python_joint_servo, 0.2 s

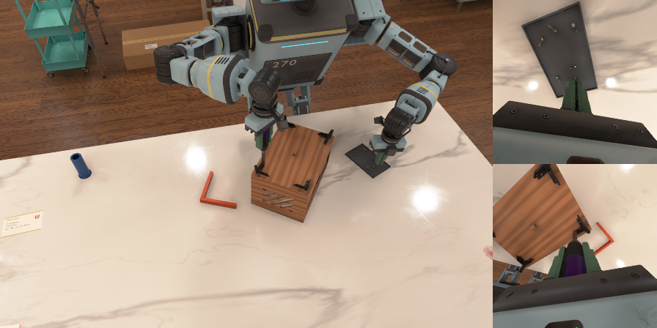R joints 135 44 -95 99 -76 95 20, 513 -230 280, 1 1 -100, 56 -83 0, 29. L joints 91 48 -79 106 73 -86 49, 476 231 37, -2 -4 -100, 13 99 -4, 2. Torso joints 402. Base. Camera 1256 -431 1082, -63 13 -76, 20 98 -1
right.servo_j([2.356, 0.775, -1.657, 1.725, -1.330, 1.660, 0.357])
right.gripper.move(0.029)
left.servo_j([1.589, 0.833, -1.373, 1.843, 1.277, -1.493, 0.861])
left.gripper.move(0.002)
torso.move(0.402)
base.move(0.000, 0.000, 0.000)

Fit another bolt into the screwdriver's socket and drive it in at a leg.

right.servo_j([2.348, 0.776, -1.660, 1.726, -1.331, 1.654, 0.356])
right.gripper.move(0.000)
left.servo_j([1.560, 0.863, -1.291, 1.867, 1.419, -1.457, 0.973])
left.gripper.move(0.005)
